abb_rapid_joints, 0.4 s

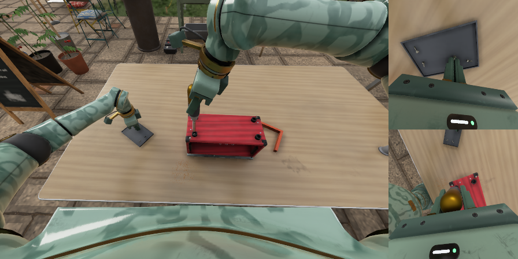R joints 105 26 -84 116 122 -90 38, 397 5 323, 7 34 -94, 98 -19 0, 34. L joints 57 40 -65 75 -147 95 118, 523 302 15, 0 0 -100, 90 44 0, 2. Torso joints 327. Base. Head 0 57. Camera 140 0 590, 54 0 -84, 0 -100 0
T_ROB_R: MoveAbsJ [104.6,25.9,-84.0,115.7,122.4,-90.3,38.3], vmax, fine, tool0;
T_ROB_R: g_MoveTo 33.8;
T_ROB_L: MoveAbsJ [56.6,40.3,-64.5,75.1,-146.9,95.1,118.1], vmax, fine, tool0;
T_ROB_L: g_MoveTo 1.8;
Set_torso [327.3];
Set_base [0.0,0.0,0.0];
Set_head [0.0,57.1];

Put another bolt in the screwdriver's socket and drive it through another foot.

T_ROB_R: MoveAbsJ [104.7,25.9,-84.0,115.8,122.5,-90.3,38.3], vmax, fine, tool0;
T_ROB_R: g_MoveTo 23.8;
T_ROB_L: MoveAbsJ [57.1,40.9,-64.8,76.1,-146.6,95.8,117.3], vmax, fine, tool0;
T_ROB_L: g_MoveTo 3.2;
